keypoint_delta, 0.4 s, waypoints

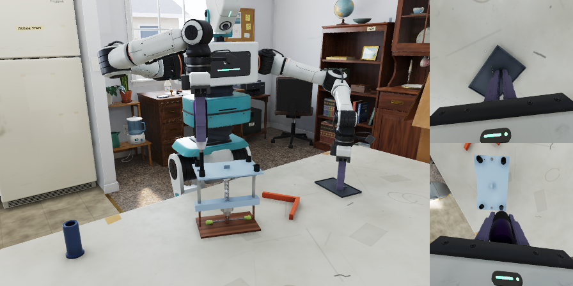R -42 235 844, 0 100 0, 10 0 -99, 37. L 462 525 1135, 0 100 0, -35 0 -94, 8. Base. Camera 542, -1 29 96, 100 2 0

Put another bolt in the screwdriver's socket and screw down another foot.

R499506499503500492501500512 L500504498503500507497500493 B500500500
